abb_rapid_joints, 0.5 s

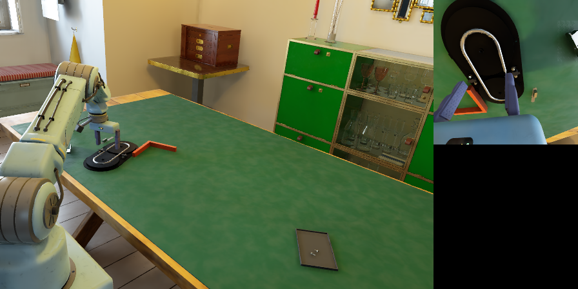R joints -46 65 9 54 -29 73 7, 509 518 65, -1 -1 -100, -44 90 0, 72. Torso joints 492. Base. Camera -91 -594 640, 69 59 -42, 68 -73 8
MoveAbsJ [-45.6,65.4,8.8,53.5,-29.4,73.0,7.3], vmax, fine, tool0;
g_MoveTo 72.0;
Set_torso [492.0];
Set_base [0.0,0.0,0.0];

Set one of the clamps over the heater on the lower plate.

MoveAbsJ [-45.7,65.6,8.7,53.2,-29.5,73.2,7.3], vmax, fine, tool0;
Set_base [0.1,35.0,0.0];
